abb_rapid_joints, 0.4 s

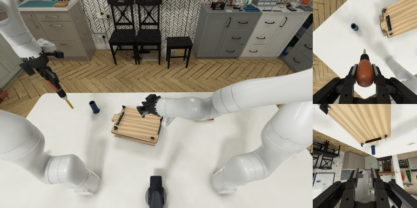R joints 9 7 -52 134 -45 -17 -139, 340 60 1051, 52 62 -59, -77 64 1, 30. L joints -7 4 14 86 -1 92 56, 380 441 1161, -2 -1 -100, -57 -82 2, 34. Camera -84 -1 1581, 63 -1 -77, -1 -100 0
T_ROB_R: MoveAbsJ [9.3,6.8,-52.5,134.0,-45.5,-17.5,-138.5], vmax, fine, tool0;
T_ROB_R: g_MoveTo 29.8;
T_ROB_L: MoveAbsJ [-6.6,3.8,14.1,85.6,-1.1,91.9,55.6], vmax, fine, tool0;
T_ROB_L: g_MoveTo 33.8;

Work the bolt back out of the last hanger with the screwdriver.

T_ROB_R: MoveAbsJ [9.3,6.7,-52.4,134.0,-45.5,-17.5,-138.4], vmax, fine, tool0;
T_ROB_L: MoveAbsJ [-6.6,3.8,14.1,85.4,-1.1,92.1,55.6], vmax, fine, tool0;
T_ROB_L: g_MoveTo 0.0;
